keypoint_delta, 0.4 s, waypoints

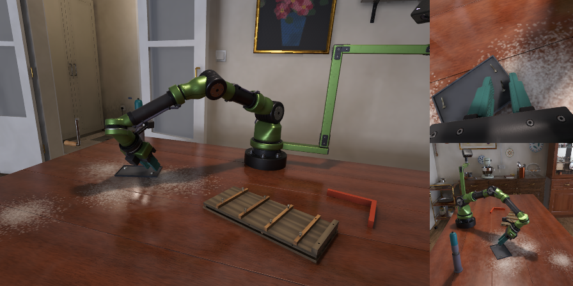R -211 334 861, 30 74 60, 89 1 -45, 28. Camera 371, 1 27 96, 100 -3 0

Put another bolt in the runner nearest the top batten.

R503510498508499494482499510
